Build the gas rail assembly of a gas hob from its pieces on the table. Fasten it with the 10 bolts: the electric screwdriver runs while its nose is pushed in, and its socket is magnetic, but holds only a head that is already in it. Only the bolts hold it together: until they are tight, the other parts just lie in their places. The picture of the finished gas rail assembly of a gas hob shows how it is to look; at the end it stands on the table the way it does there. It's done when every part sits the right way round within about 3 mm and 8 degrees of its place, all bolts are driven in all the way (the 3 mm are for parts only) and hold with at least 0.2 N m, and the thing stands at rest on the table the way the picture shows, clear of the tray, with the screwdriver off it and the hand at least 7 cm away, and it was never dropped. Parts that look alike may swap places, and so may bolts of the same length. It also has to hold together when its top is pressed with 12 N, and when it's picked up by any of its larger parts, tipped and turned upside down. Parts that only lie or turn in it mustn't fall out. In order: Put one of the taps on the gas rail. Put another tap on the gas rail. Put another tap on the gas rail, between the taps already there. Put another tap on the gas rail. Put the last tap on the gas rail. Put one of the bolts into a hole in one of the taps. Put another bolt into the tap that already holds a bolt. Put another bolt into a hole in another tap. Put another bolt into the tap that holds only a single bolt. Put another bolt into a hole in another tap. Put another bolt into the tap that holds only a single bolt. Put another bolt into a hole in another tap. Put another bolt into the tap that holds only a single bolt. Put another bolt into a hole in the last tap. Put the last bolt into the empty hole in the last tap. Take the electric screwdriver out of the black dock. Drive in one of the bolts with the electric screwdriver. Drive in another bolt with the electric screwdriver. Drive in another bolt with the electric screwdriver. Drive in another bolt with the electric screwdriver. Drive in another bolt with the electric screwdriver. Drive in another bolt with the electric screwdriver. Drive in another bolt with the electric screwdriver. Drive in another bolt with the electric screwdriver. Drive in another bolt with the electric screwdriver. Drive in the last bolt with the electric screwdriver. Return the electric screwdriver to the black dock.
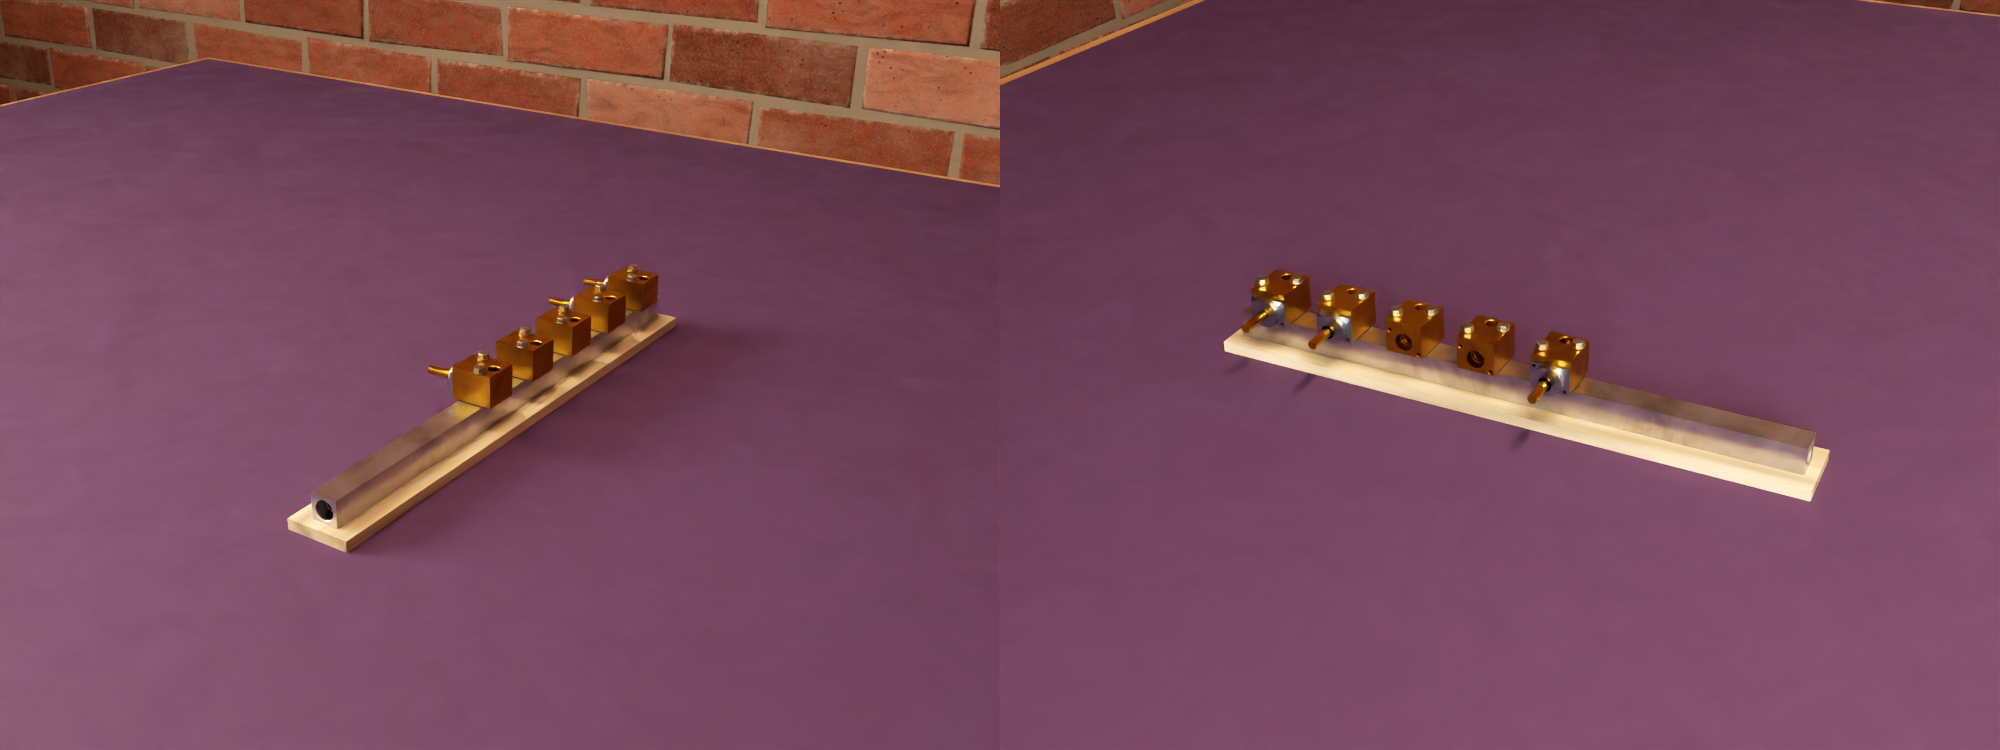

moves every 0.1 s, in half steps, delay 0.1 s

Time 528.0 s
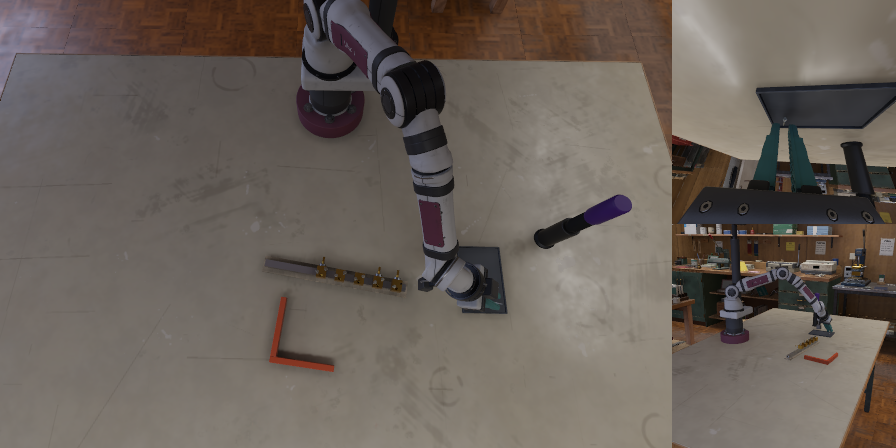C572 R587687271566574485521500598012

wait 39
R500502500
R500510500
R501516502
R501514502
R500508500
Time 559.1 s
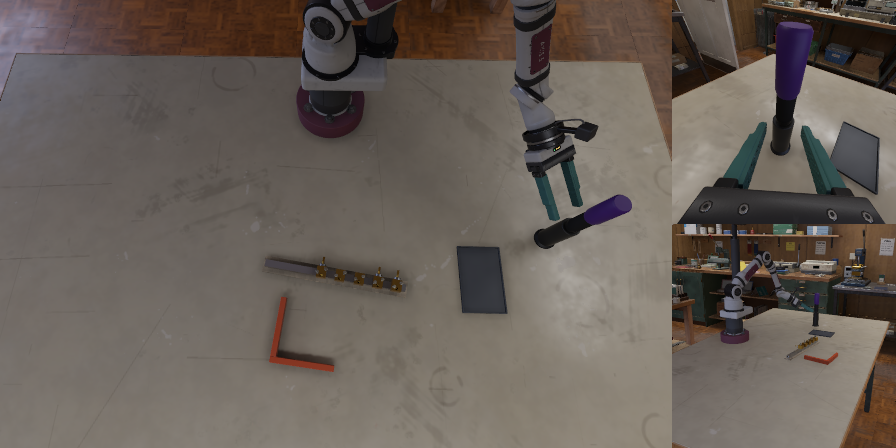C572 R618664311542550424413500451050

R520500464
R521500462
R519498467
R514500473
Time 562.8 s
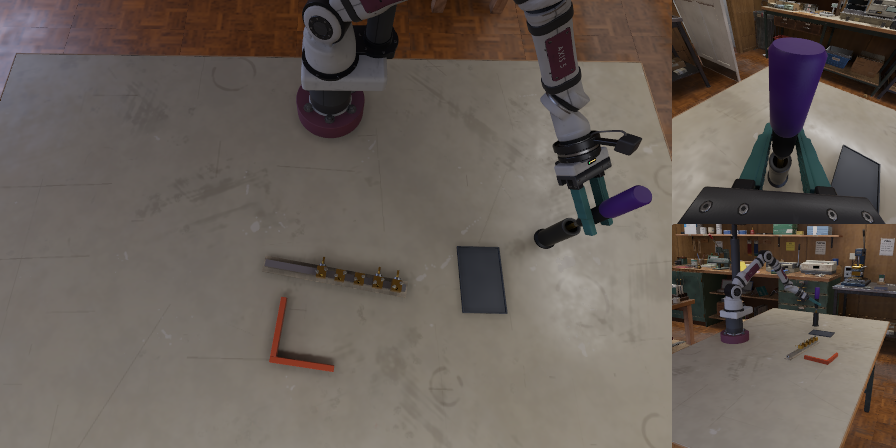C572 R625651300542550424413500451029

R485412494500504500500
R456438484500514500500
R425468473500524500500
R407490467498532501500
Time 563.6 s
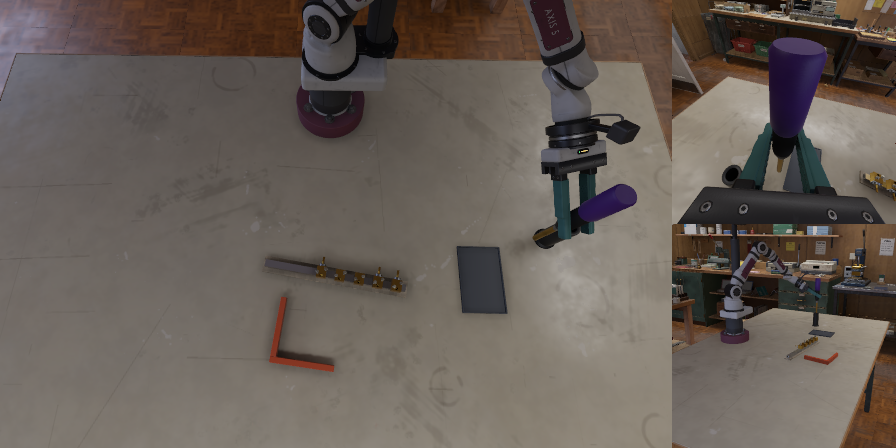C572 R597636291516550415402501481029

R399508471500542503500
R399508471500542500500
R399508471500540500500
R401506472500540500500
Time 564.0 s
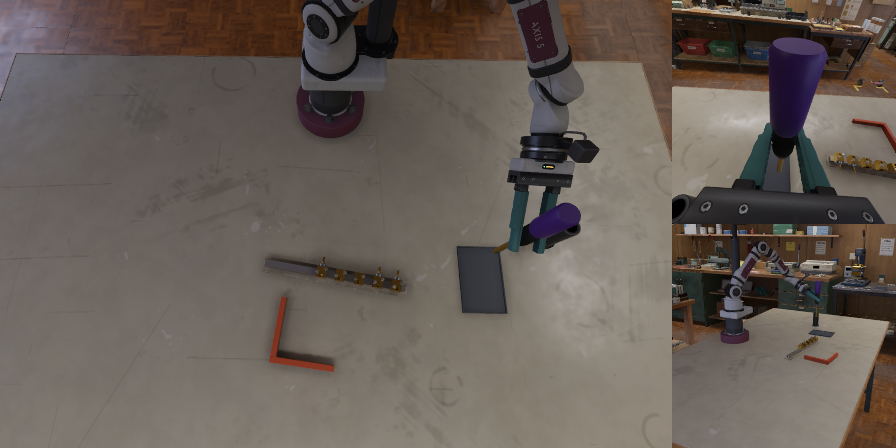C572 R576637285491550414401500510029

R402506474498540501500
R402506474498540501500
R401506472500540503500
R401510472501540502500
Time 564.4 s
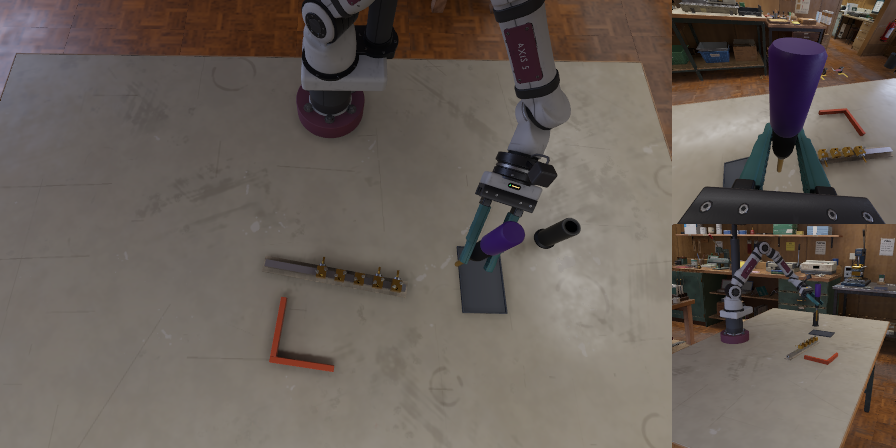C572 R554639279467550420407500538029

R402516474500540500500
R410526478498534501500
R422538480498528501500
R449544487498518501500
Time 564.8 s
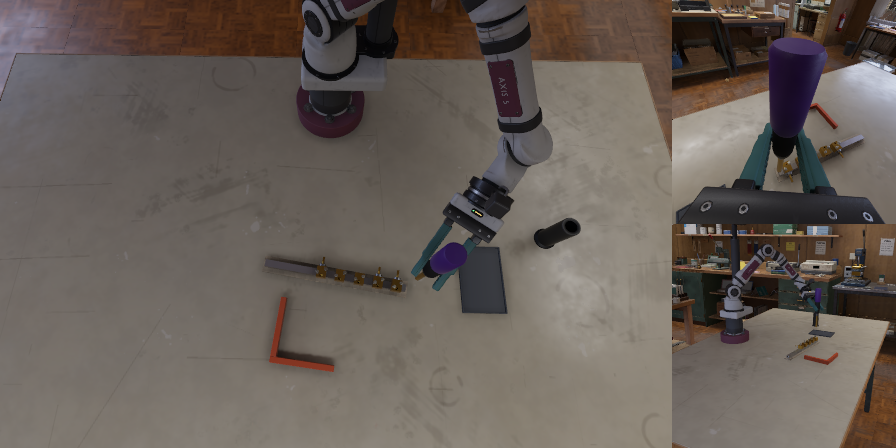C572 R535643274448551431420500560029

R475544494
R490532498
R497516500
R500506500
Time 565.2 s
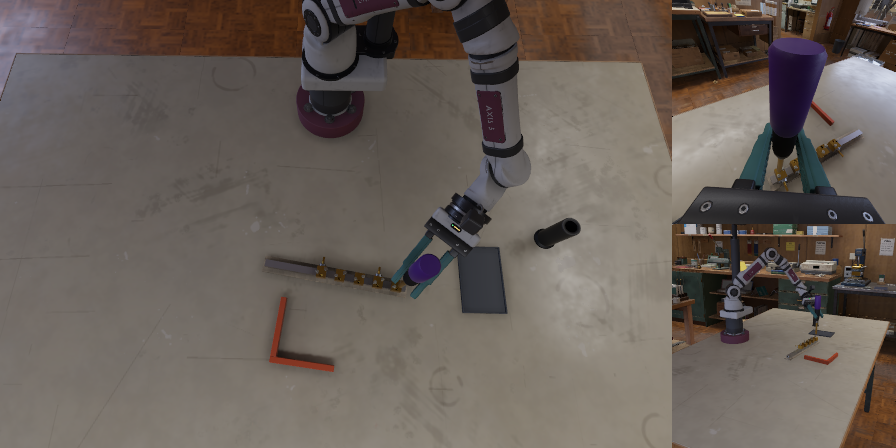C572 R529651273444550434424500565029

hold
hold
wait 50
R504500505
R509500511
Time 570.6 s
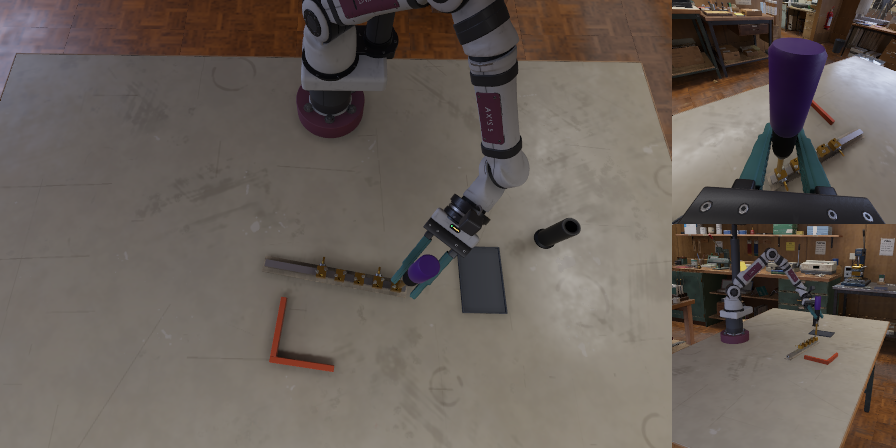C572 R529652273444550434424500565029

R507500512
R504502505
hold
R500500500
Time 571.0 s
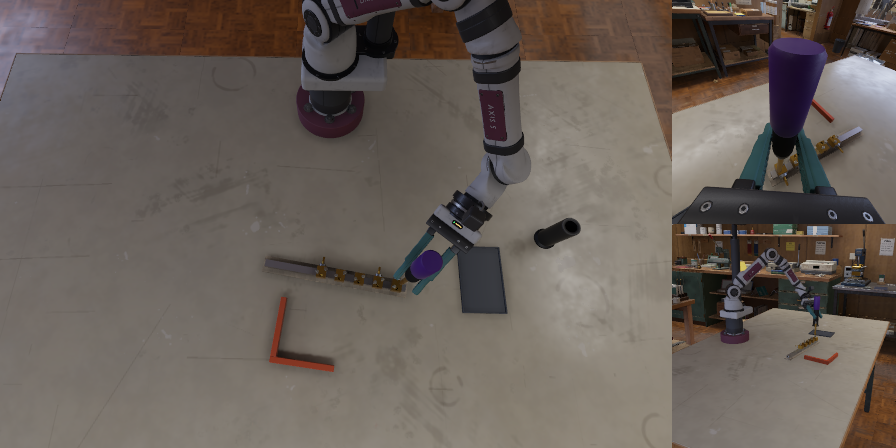C572 R531652274444550434424500565029

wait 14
R500500500
R500502500
R500504500
hold
R500502500
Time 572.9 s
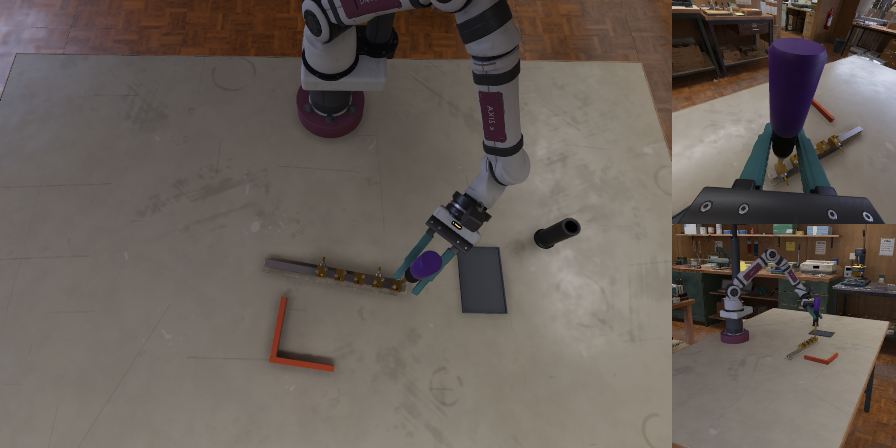C572 R531653274444550434424500565029

R500504500
R500506500
R500510500
hold
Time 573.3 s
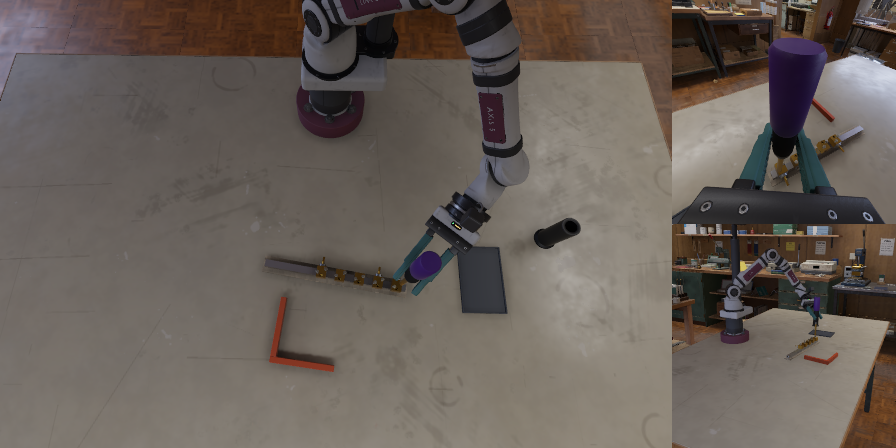C572 R531653274444550434424500565029

R500508500
hold
hold
hold
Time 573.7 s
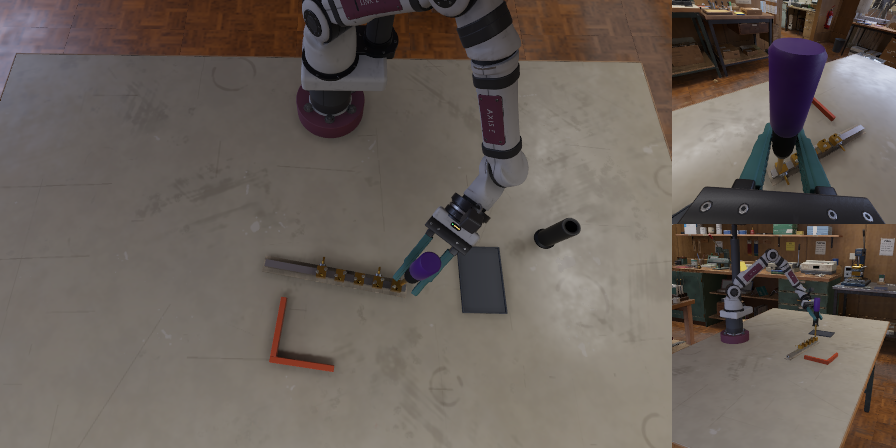C572 R531654274444550434424500565029

hold
R500506500
hold
hold
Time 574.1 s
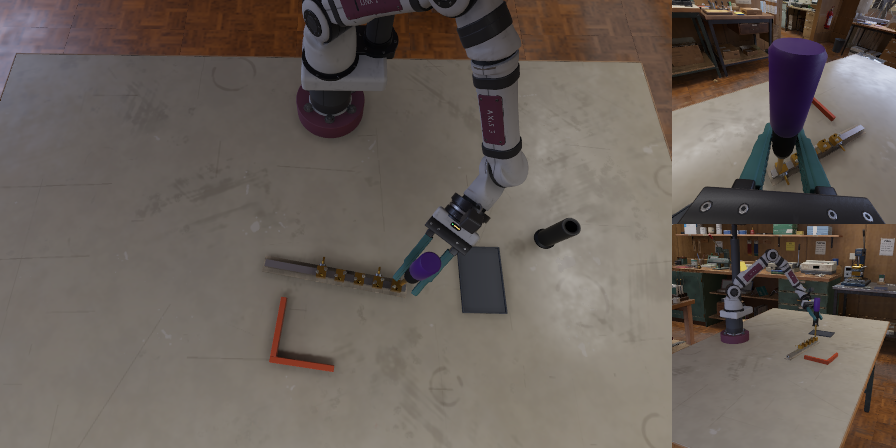C572 R531654274444550434424500565029

hold
R500500500
R500496500
R500496500
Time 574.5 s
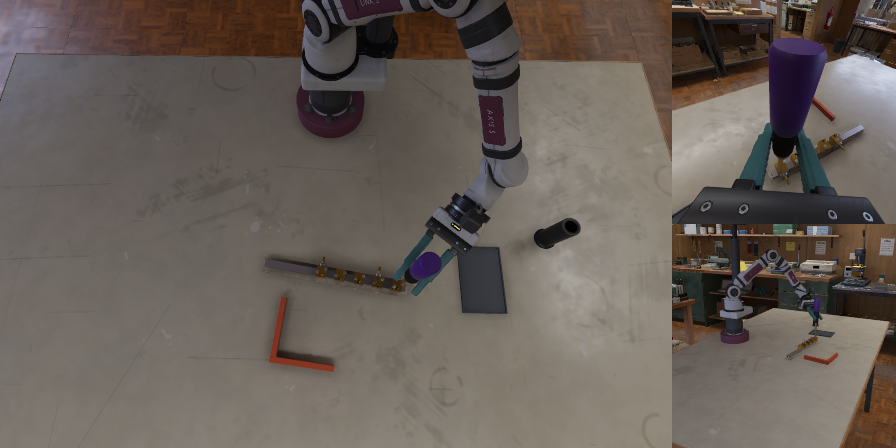C572 R531654274444550434424500565029

hold
hold
hold
hold
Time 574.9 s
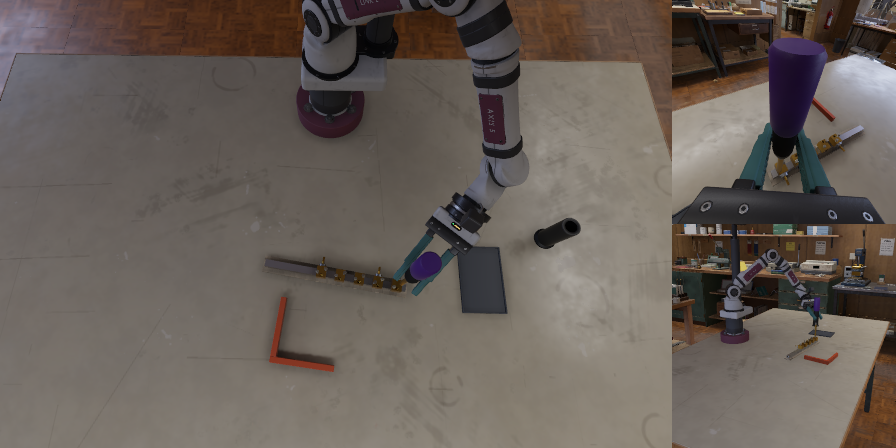C572 R531654274444550434424500565029

hold
hold
hold
hold
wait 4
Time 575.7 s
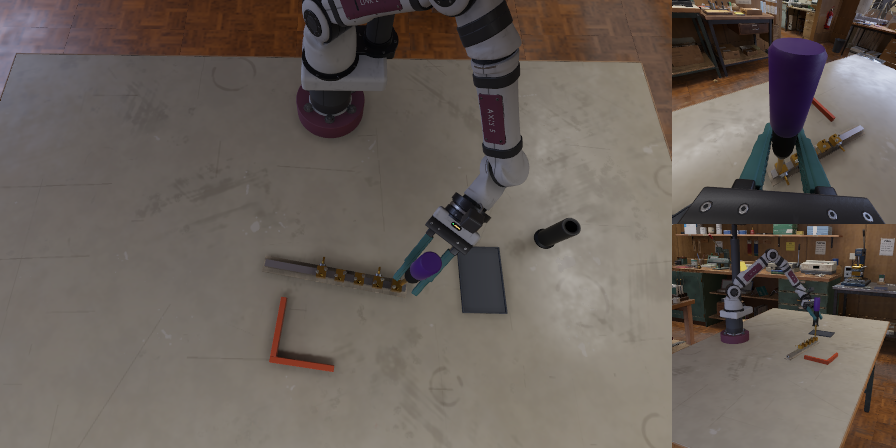C572 R531654274444550434424500565029

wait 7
R500500500
R500504500
R500506500
R500508500
R500508500
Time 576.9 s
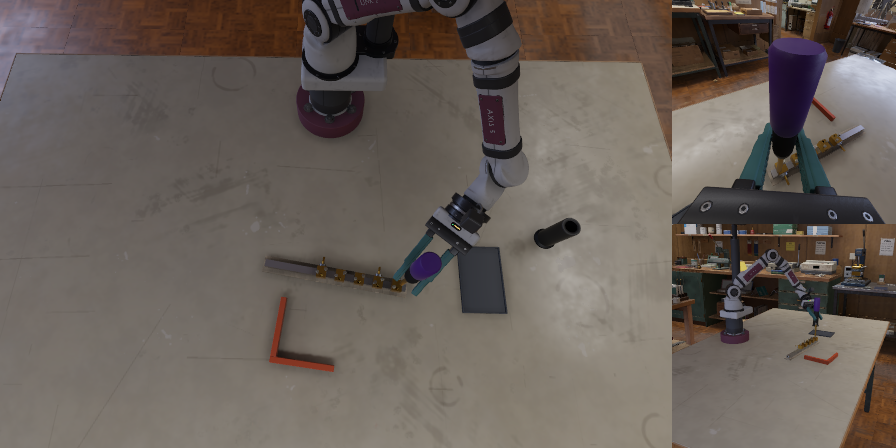C572 R531654274444550434424500565029

hold
R499506498
hold
hold
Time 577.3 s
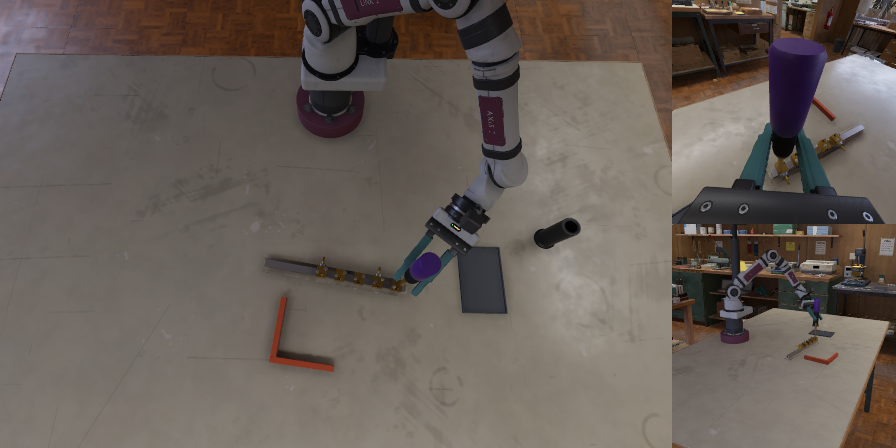C572 R531655274444550434424500565029

hold
R500506500
hold
hold
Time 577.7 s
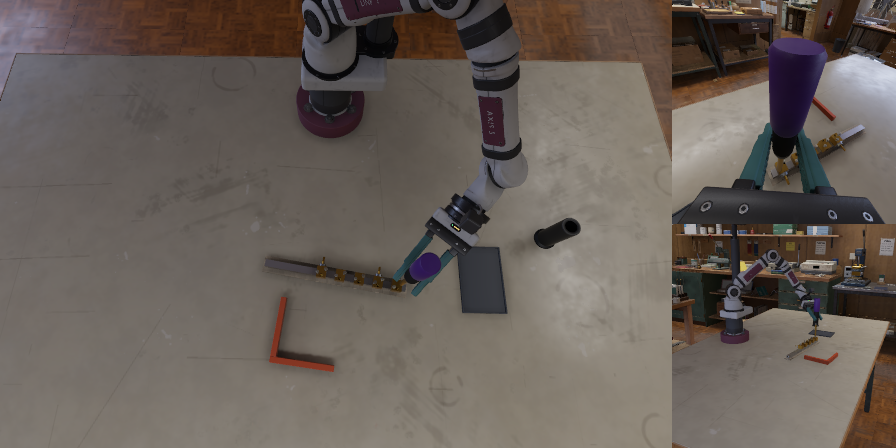C572 R531655274444550434424500565029

hold
hold
hold
hold
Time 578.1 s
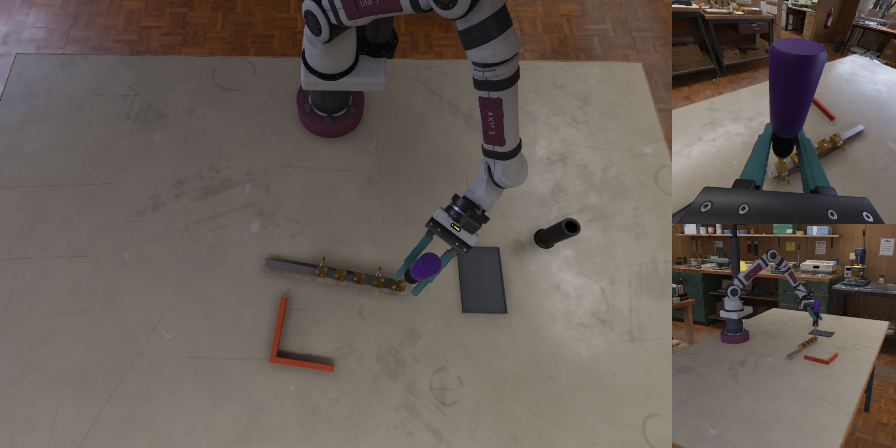C572 R531655274444550434424500565029

hold
hold
hold
R500506500
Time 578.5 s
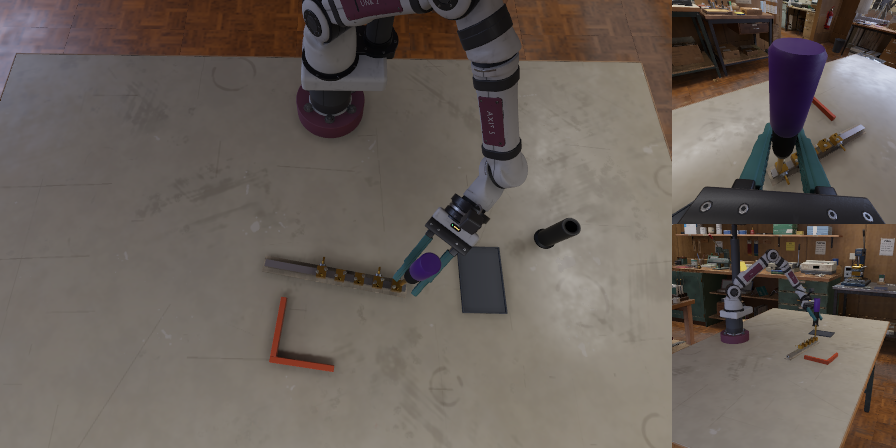C572 R531655274444550434424500565029

hold
hold
hold
R500506500
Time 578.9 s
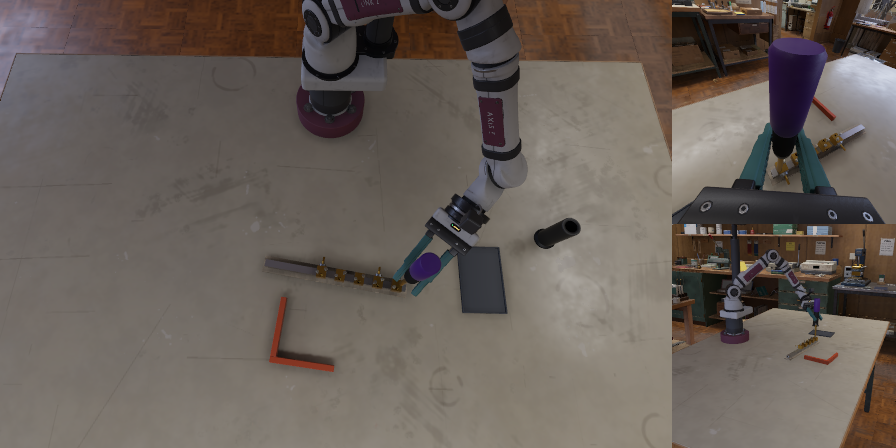C572 R531655274444550434424500565029

hold
hold
R499506498
hold
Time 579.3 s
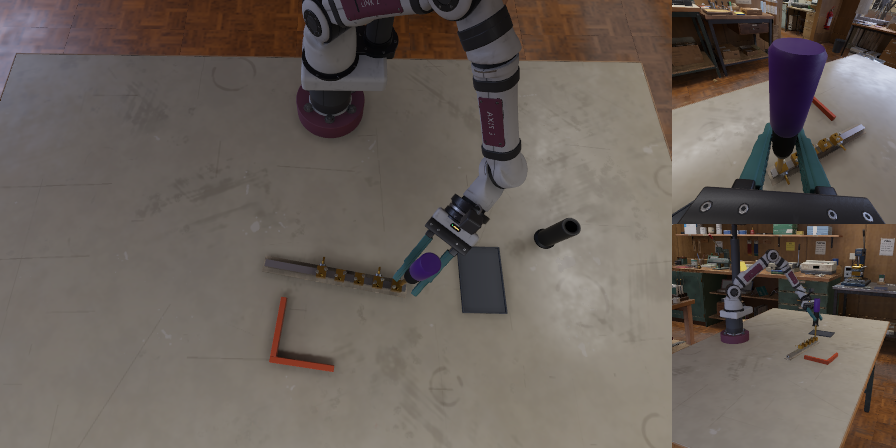C572 R531655274444550434424500565029

hold
R500506500
hold
hold
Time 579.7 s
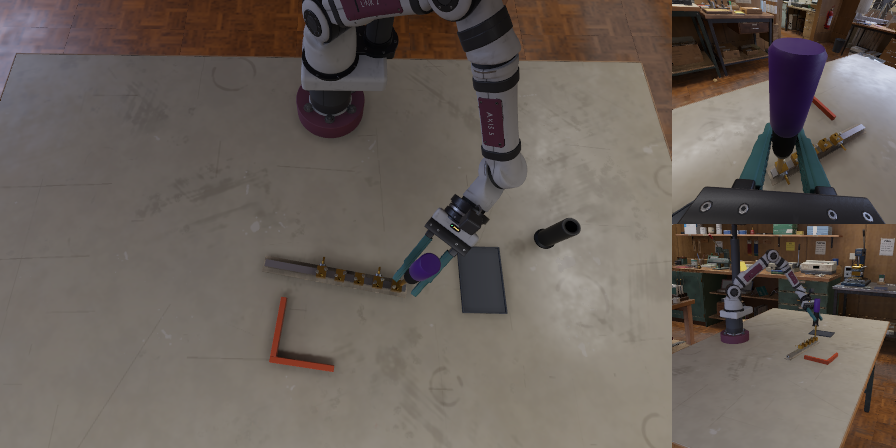C572 R531656274444550434424500565029

hold
hold
hold
hold
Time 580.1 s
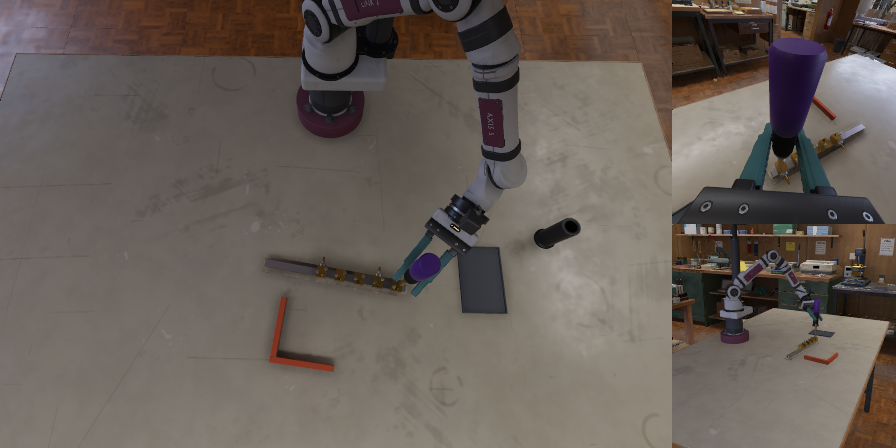C572 R531656274444550434424499565029

R500506500
hold
hold
hold
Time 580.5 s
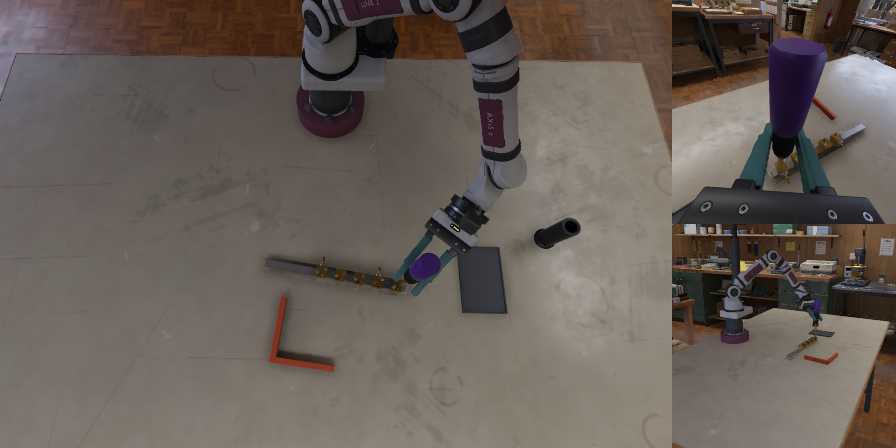C572 R531656274444550434424500565029

R499506498
hold
R500506500
hold
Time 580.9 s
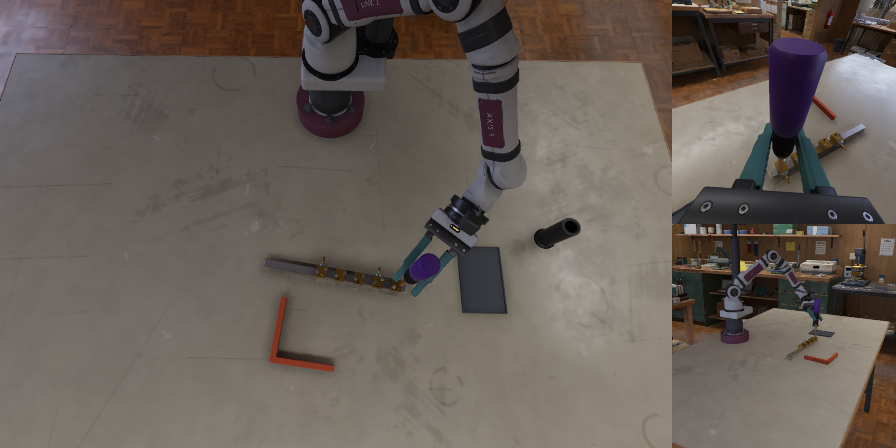C572 R531656274444550434424500565029

hold
hold
hold
hold
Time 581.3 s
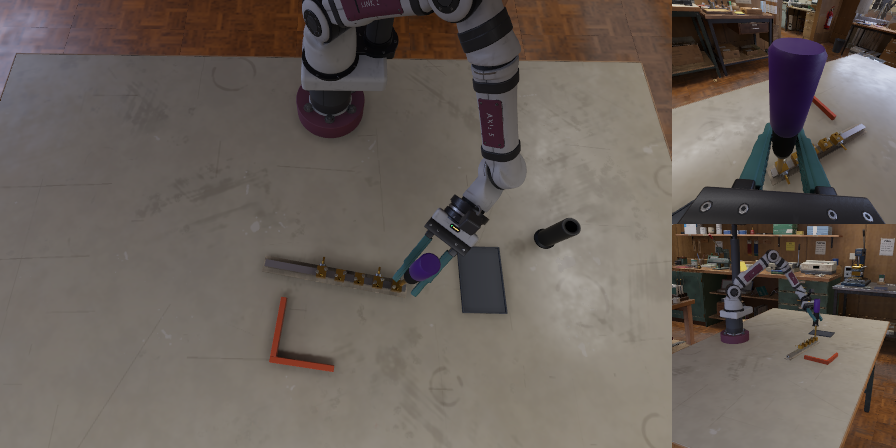C572 R531656274444550434424500565029

hold
hold
hold
hold
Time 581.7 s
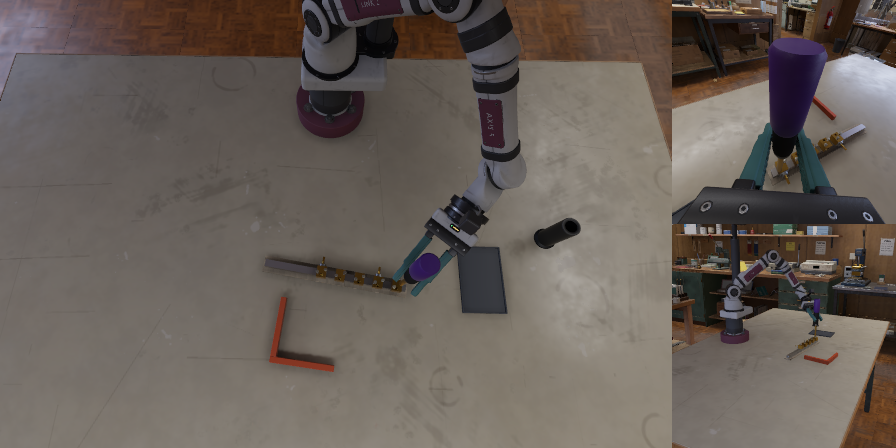C572 R531656274444550434424500565029

hold
hold
hold
hold
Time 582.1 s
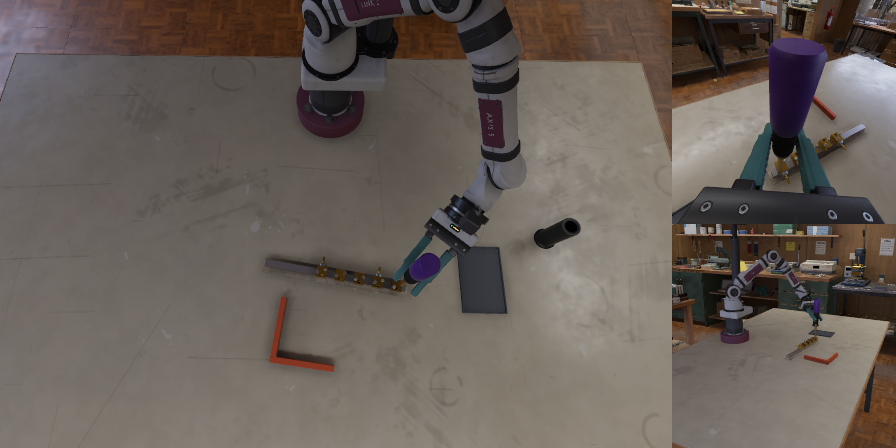C572 R531656274444550434424500565029

hold
hold
hold
hold
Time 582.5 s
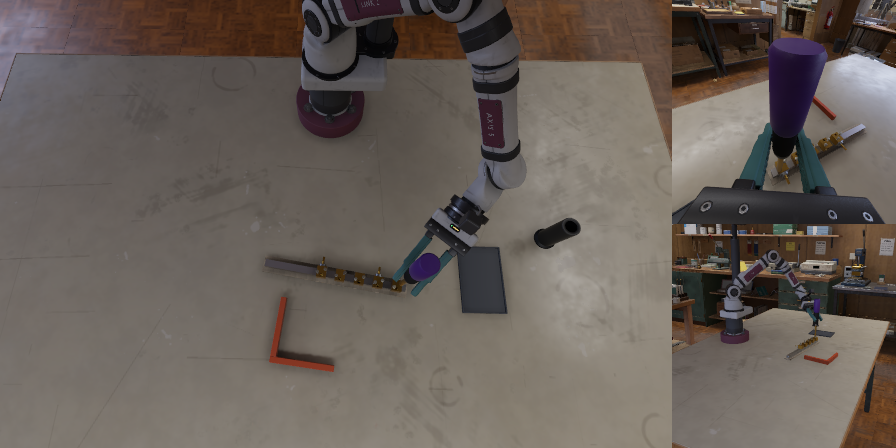C572 R531656274444550434424500565029

hold
R496500501499500496500
R493496503498500491500
R483498504496500480500
R473504504495502471500
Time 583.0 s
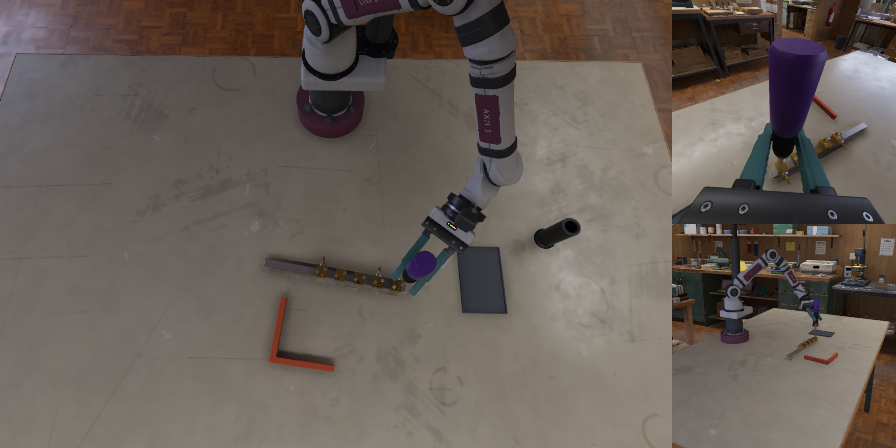C572 R530655275446551433424504564029

R468506505495502468500
R467506506495502468500
R469508507495502471500
R474506506497502477500
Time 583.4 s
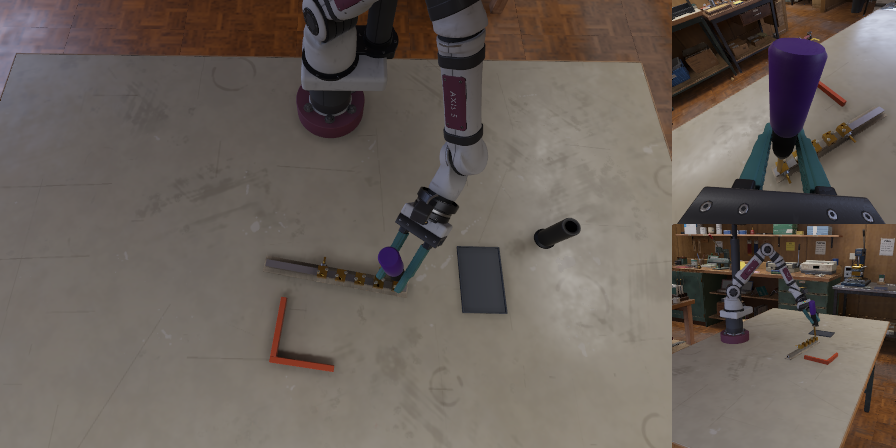C572 R523657276462561430427527563029

R483502504499502486500
R493498503
R500492503
R504486499499500506500
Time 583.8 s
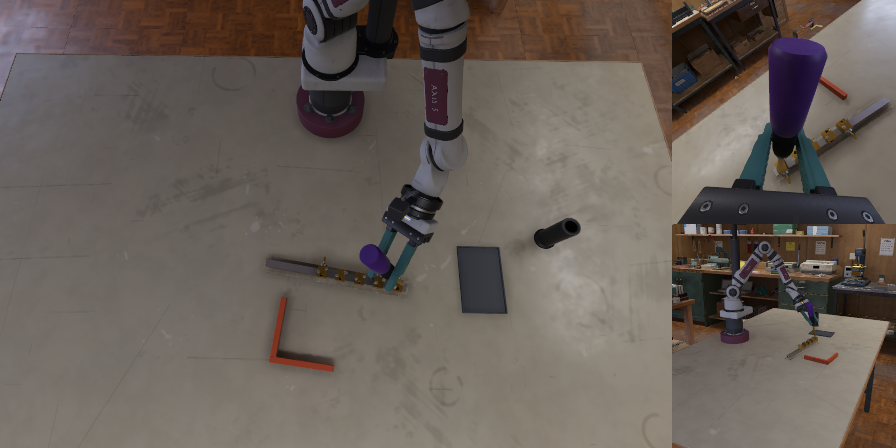C572 R521658276467563430431534564029

R511478491504500520500
R517472486506500536500
R523476484508500545500
R523482481508500548500
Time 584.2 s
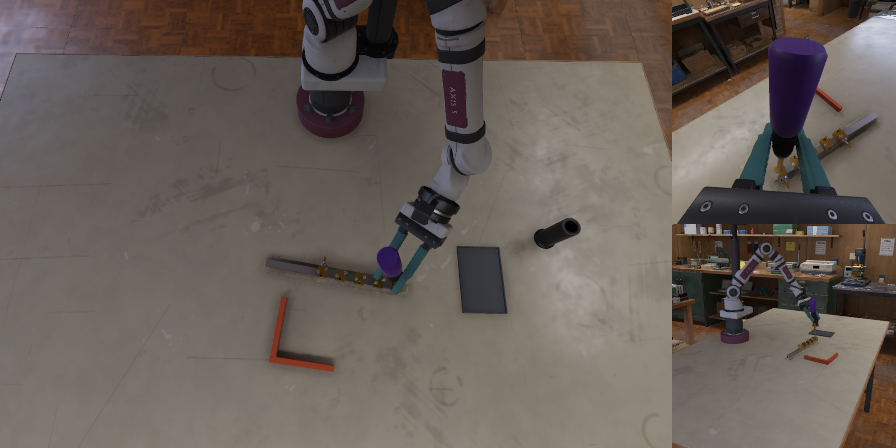C572 R523653274455558432426518565029

R514492486505500535500
R504496489503500516500
R501498494501498504500
R499500498
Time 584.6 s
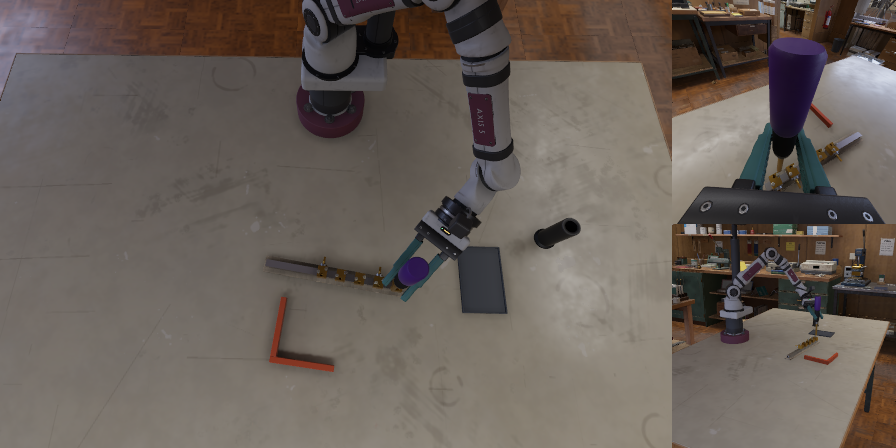C572 R525651271443550435424500565029

hold
hold
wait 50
R507498505
R515500509
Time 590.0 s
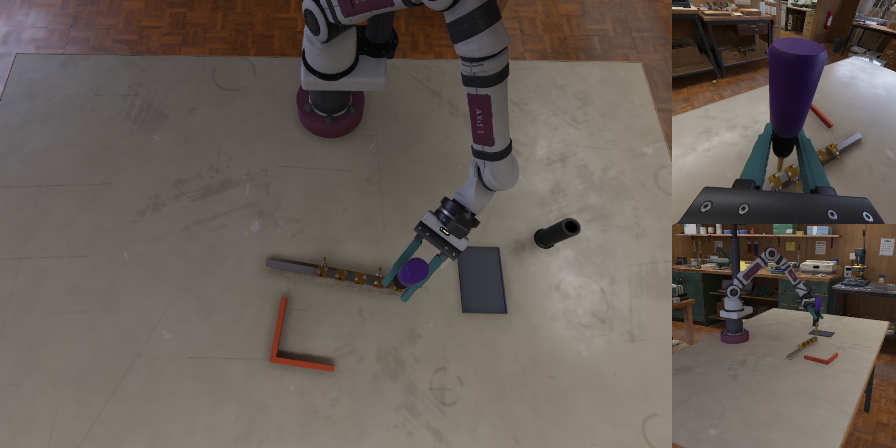C572 R525651271444550434424500565029

R513502507
R505504503
hold
R500500500
